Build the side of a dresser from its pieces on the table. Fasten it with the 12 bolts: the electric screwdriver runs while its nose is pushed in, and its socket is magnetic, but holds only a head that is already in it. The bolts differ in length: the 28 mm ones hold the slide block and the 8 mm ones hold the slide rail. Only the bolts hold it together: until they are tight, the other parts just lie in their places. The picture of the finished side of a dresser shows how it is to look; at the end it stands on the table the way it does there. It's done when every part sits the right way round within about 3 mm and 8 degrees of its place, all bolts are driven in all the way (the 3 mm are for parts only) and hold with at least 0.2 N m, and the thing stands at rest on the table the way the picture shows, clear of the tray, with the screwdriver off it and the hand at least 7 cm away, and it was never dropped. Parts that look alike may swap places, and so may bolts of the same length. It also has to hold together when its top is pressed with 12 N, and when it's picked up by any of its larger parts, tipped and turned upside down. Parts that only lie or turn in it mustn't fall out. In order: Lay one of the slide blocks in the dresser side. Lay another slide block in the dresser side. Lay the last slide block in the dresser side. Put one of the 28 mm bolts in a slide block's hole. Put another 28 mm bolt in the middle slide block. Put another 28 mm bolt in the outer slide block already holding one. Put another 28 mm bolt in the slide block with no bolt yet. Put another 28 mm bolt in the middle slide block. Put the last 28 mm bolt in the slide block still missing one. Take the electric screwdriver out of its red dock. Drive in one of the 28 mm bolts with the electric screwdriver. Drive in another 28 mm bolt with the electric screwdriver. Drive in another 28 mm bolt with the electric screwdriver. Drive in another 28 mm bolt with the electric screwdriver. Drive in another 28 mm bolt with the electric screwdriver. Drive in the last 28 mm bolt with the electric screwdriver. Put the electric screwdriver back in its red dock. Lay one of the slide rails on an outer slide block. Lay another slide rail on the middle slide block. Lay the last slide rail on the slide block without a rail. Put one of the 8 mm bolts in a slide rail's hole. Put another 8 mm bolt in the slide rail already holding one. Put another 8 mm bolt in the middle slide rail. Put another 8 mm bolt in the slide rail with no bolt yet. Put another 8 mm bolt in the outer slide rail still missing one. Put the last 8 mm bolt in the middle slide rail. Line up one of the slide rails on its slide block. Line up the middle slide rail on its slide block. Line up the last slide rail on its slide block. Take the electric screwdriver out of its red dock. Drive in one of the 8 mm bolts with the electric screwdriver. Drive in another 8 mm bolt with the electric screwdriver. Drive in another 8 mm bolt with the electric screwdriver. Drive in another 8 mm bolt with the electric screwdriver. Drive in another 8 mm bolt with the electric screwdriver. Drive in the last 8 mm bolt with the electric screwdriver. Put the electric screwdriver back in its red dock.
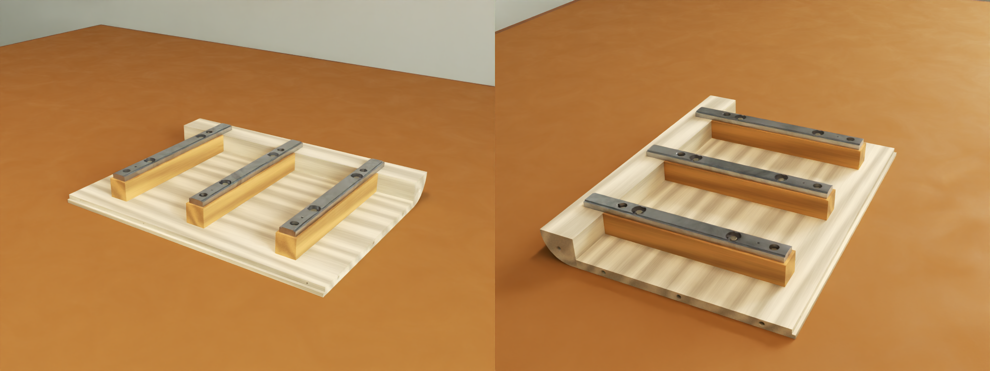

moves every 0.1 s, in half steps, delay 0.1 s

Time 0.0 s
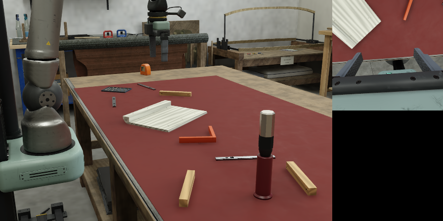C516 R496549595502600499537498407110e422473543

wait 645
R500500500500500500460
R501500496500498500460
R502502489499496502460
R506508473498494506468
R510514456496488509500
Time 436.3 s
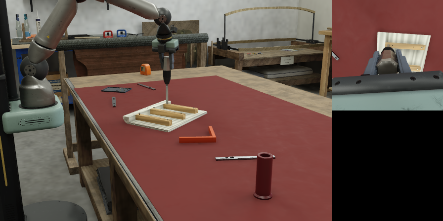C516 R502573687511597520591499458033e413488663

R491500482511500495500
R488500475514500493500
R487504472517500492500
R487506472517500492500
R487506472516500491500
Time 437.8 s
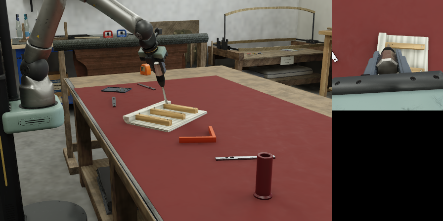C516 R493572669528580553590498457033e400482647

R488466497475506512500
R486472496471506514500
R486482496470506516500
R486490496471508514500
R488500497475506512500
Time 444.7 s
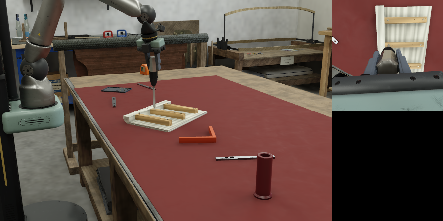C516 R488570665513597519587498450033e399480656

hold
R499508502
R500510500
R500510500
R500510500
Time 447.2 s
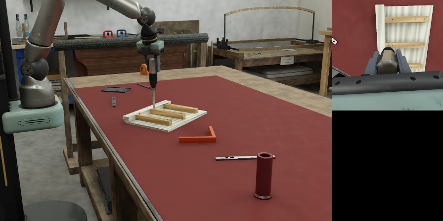C516 R488573666514597519587498450033e399480656

hold
R500512500
hold
R501512498
R501514498
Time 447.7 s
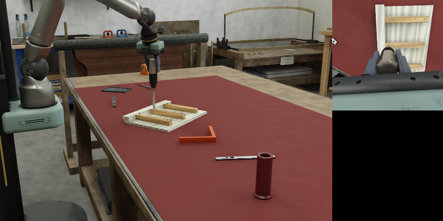C516 R488573666513597519587498450033e399480656

hold
R500514500
hold
R500514500
R500516500
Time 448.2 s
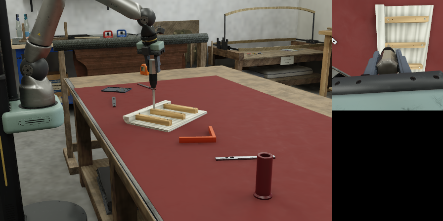C516 R488573665513597520587498450033e399480656

hold
hold
R500516500
hold
R500516500
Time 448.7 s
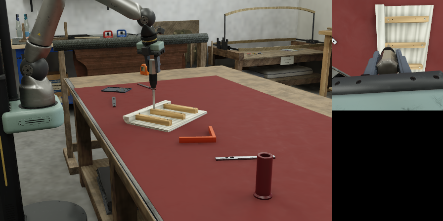C516 R488573665513597520587498450033e399480656

hold
R500516500
hold
hold
hold
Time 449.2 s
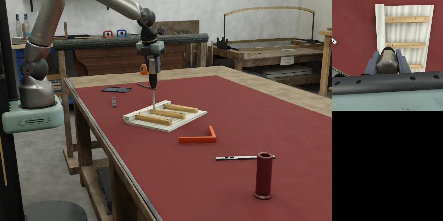C516 R488573666513597520587498450033e399481656

hold
hold
hold
hold
hold
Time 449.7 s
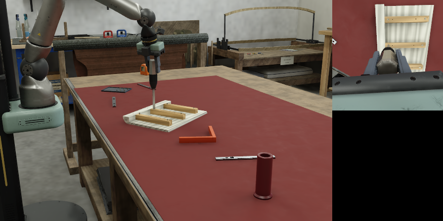C516 R488574666514597520587498451033e399481656

hold
hold
hold
hold
hold
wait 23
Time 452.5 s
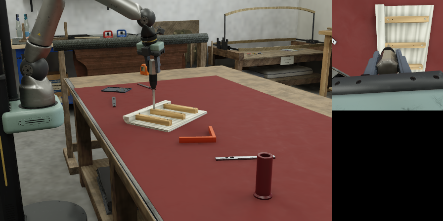C516 R488574666513597520587498450033e399481656

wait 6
R500512500
R500510500
R499506497
R496502492504500498500
R491500484509500494500
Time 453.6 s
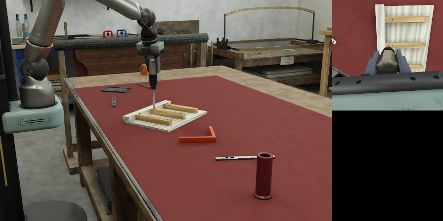C516 R488573665514597520587498451033e398480655

R487502479513502492500
R486504474514502490500
R484504473515500488500
R484506473517500489500
R486508474517500489500
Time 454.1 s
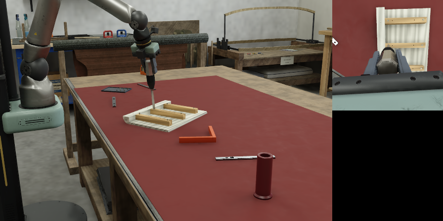C516 R484573659523591535586498450033e393479650

R486508474515500488500
R486508474515500488500
R486510474516502491500
R488508478513502492500
R491502482509500494500
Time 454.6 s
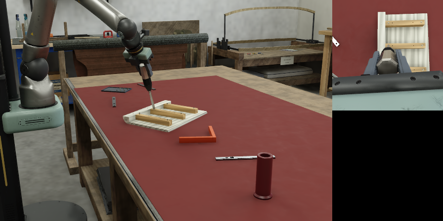C516 R480574652531581550586498449033e391479645

R493494486502500497500
R493484488497498501500
R491474492492496504500
R492468494486492507500
R489466495479490510500
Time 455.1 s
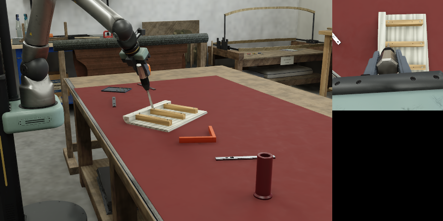C516 R477571648530582549587497451033e388478646

R488470492474488514500
R489480495471486514500
R491490496472486513500
R491498496473488511500
R492508494480490508500
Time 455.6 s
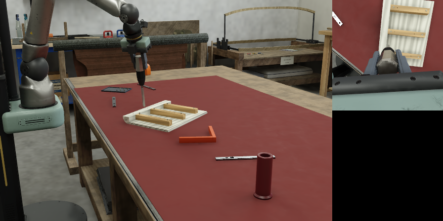C516 R474566647514595529593498463033e387477651

R495512497488494504500
R498512499493496503500
R500506500
hold
hold
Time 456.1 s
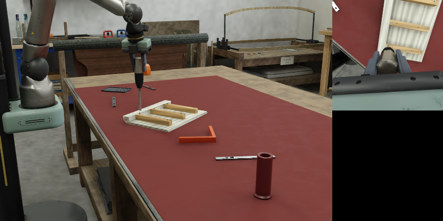C516 R473569646509597521595498468033e389477652

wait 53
R498500499
R498502496
R497502493
R497502491
R496504492
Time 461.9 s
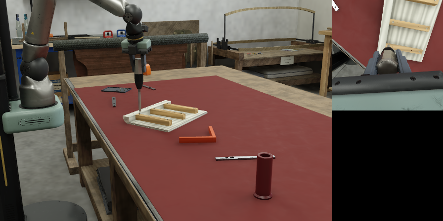C516 R473569646509597521595498468033e389477651

R499504494
R499504497
R498504499
R498504499
R500506500
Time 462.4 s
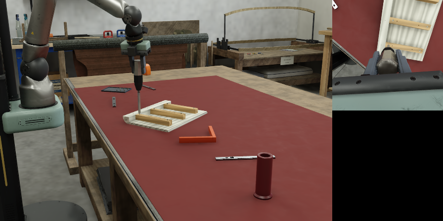C516 R472570645510597521595498468033e389477651

R500506500
R500508500
R500508500
R502510501
R502510501
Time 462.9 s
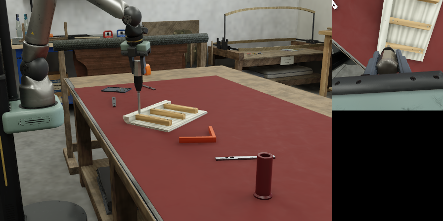C516 R473571645510597522595498468033e390477651

R500508500
R500508500
R500508500
R500508500
hold
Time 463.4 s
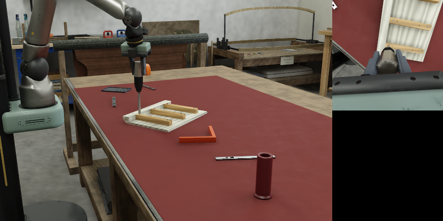C516 R473572645509597522595498468033e390477651

R500508500
hold
R500508500
R500510500
hold
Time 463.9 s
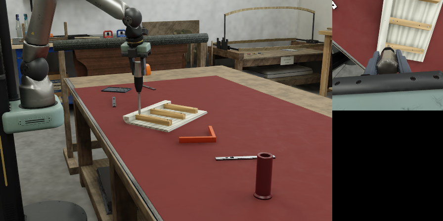C516 R473572645509597522595498468033e390477651

hold
hold
R500510500
hold
R500510500
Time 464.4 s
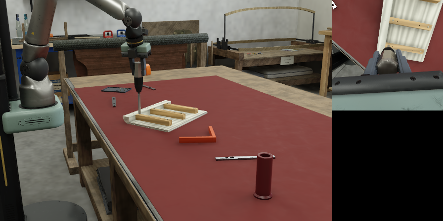C516 R473572645509597522595498468033e390477651

hold
R500510500
R500512500
hold
hold
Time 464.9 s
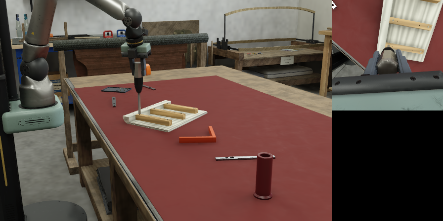C516 R473573645509597521595498468033e390478651

R500512500
hold
R500512500
R500514500
hold
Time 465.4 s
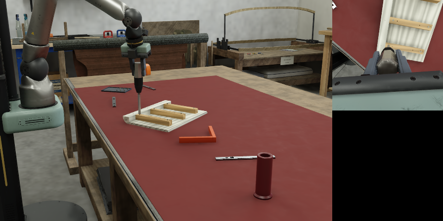C516 R473573645509597522595498468033e390478651

hold
R500514500
hold
R500514500
hold
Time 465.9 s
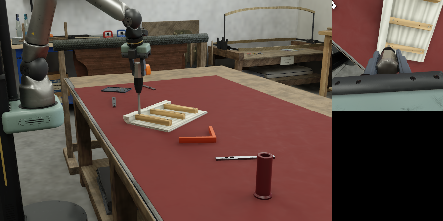C516 R473573645510597522595498468033e390478651

R500516500
hold
R500516500
hold
R500516500
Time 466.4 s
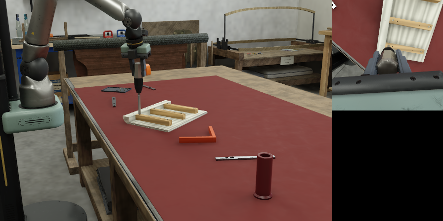C516 R473573645510597522595498468033e390478650

hold
hold
hold
hold
hold
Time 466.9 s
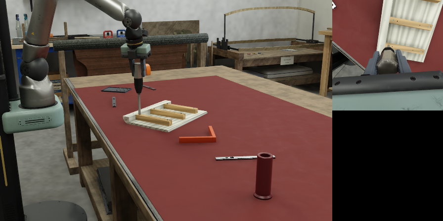C516 R473573645510597522595498468033e390478650

R503498499
hold
hold
hold
R500504500
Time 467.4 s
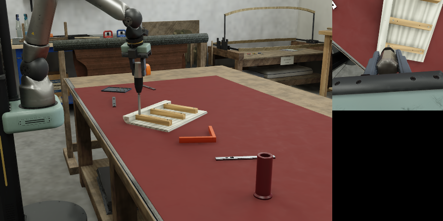C516 R473573645509597522595498468033e390478651

hold
hold
hold
hold
hold
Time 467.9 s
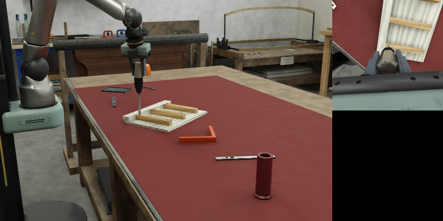C516 R473573645509597522595498468033e390478651

R500506500
hold
R500508500
hold
hold
hold
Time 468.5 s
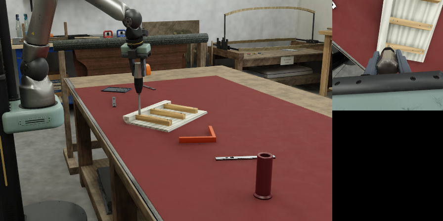C516 R473573645509597521595498468033e390478651

hold
hold
hold
hold
hold
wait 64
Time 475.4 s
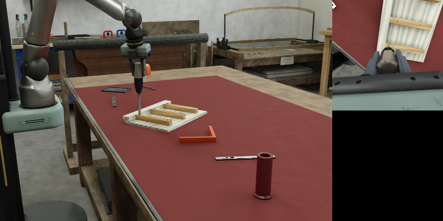C516 R473573645509597521595498468033e390478651

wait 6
R499506497
R499506497501500498500
R497506493504500498500
R496506488508500496500
R493506481511500495500
R492506476514500493500
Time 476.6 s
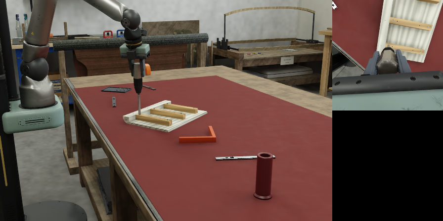C516 R472573643512596527595497468033e389478649

R492508473516502494500
R492508473517502492500
R492510473517500492500
R492510473517500492500
R492512473517500492500
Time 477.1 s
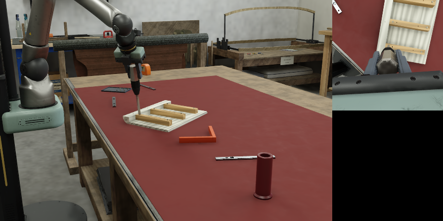C516 R469573635518588544594497467033e390479642

R492512473517500492500
R492512476514500493500
R494508479511500495500
R497502483507502497500
R499494487
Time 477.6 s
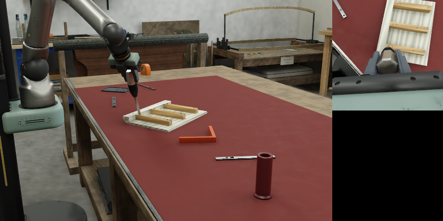C516 R467574628523579557594497467033e391481635

R509480489496504499500
R523464491493506500500
R539456492491510503500
R555454493487514506500
R558460495487516506500
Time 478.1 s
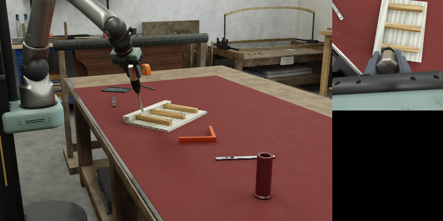C516 R473567626525583551592497461033e392481638

R554472495488514507500
R539484495492510504500
R523492498494506501500
R508496498497504501500
hold
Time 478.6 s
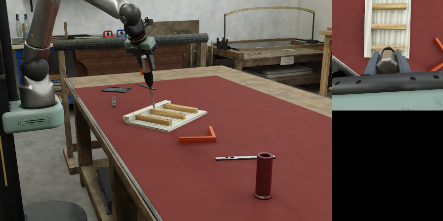C516 R484562625525588541588497452033e395482639

hold
R500498500
hold
hold
B500496500
B500490500
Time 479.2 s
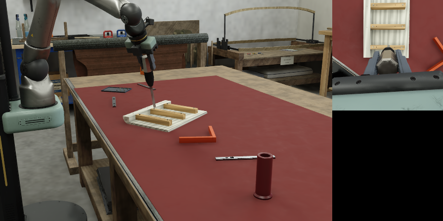C516 R484562625525588541588497452033e396482639

B500482500
B500475500
B500468500
B499461500
B499455500
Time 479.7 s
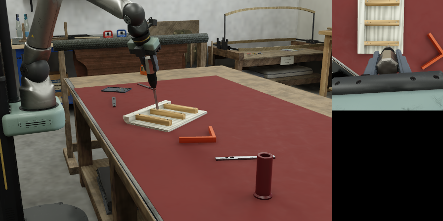C516 R489562613525588541588497452033e401482625

B500450500
B500446500
B499441500
B499437500
B500434500
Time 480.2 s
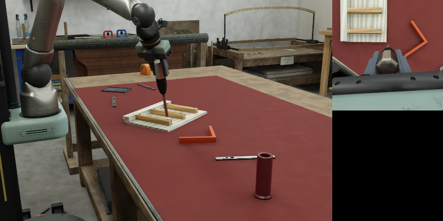C516 R499562585525588541588497452033e412482596

B499431499
B499430499
B500429500
B499429500
B499430500
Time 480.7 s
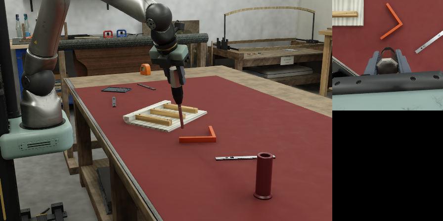C516 R513562549525588541588497452033e425482559

B500432500
B500433500
B499436500
B499440500
B500445500
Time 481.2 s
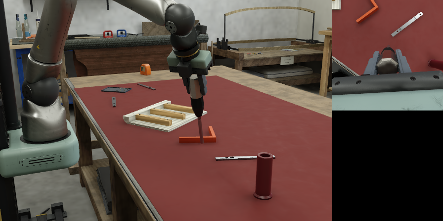C516 R526562514525588541587497452033e438482526

B500450500
B499455500
B499460500
B500467500
B500474500
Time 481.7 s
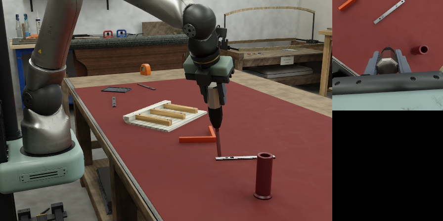C516 R535562490525588541587497452033e447482504

B500482500
B500489500
B500495500
hold
hold
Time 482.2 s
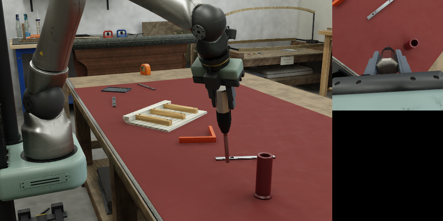C516 R537562484525588541587497452033e449482498

hold
hold
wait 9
R500496500
R504494501
R511486498497504501500
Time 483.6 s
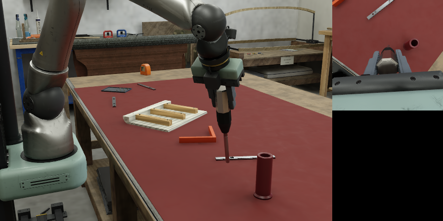C516 R537562484525588541587497452033e449482498

R524476497495506504500
R538464497491510506500
R555456493487514508500
R565450493484516509500
R572456493485518512500
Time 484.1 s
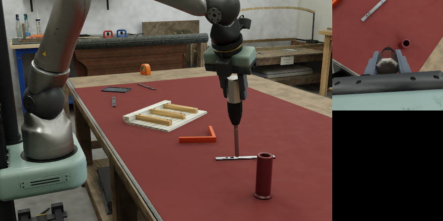C516 R548553483523592531583498444033e456485500

R569466493485518512500
R559480494487516508500
R545494497491512506500
R526506498495508504500
R513510499
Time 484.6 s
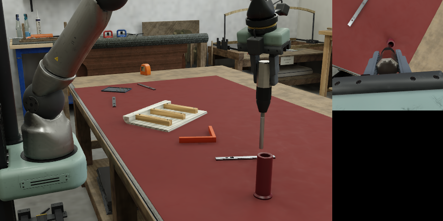C516 R564548481518597517574498433033e470494500

R504506498
R501504498500500500500
hold
hold
R500498500
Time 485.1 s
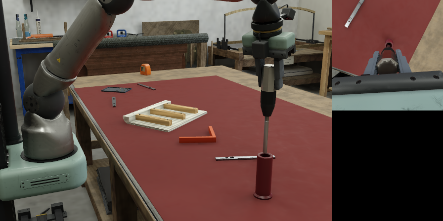C516 R565550481518597517574498433033e471495500

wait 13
R500502500
R500508500
R500516500
R499524497
R499534497
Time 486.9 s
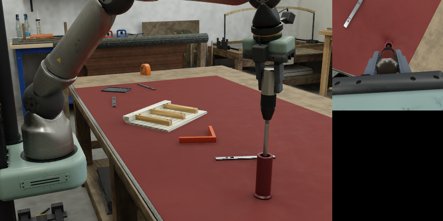C516 R565554481518597517574498433033e471495500

R499544497
R498552499
R497558501499500502500
R499558502
R500554500
